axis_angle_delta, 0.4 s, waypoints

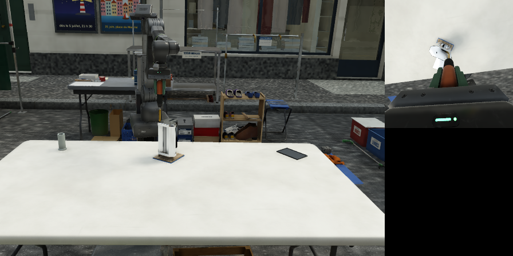R 526 -21 1132, -2 0 -100, -28 -96 0, 29. Base. Camera 2295 -313 1518, -92 25 -31, 25 97 2

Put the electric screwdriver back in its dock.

position: -0.1 0.1 -0.3; rotation: 0.57 -0.81 -0.07 0.9; gripper: 0.0
base: 0.0 0.0 0.0
